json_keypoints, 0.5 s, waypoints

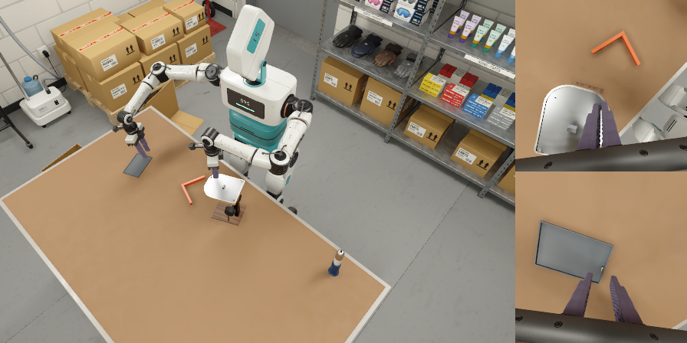R 402 -499 40, -7 16 -98, -92 -40 0, 36. L 416 11 221, 0 0 -100, -78 -63 0, 5. Base. Camera 1201 757 1615, -51 -34 -79, -55 84 0
{"right": {"points": [410.4, -519.0, 158.5, 427.3, -488.3, 40.5, 376.4, -510.5, 40.5]}, "left": {"points": [416.3, 11.5, 340.5, 406.4, 3.6, 220.6, 425.5, 19.0, 220.5]}, "base": [0.0, 0.0, 0.000]}

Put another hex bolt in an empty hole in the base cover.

{"right": {"points": [410.4, -519.1, 158.8, 427.4, -488.4, 40.8, 376.4, -510.6, 40.7]}, "left": {"points": [416.3, 12.1, 337.8, 408.0, 5.7, 217.8, 423.6, 18.2, 217.7]}}
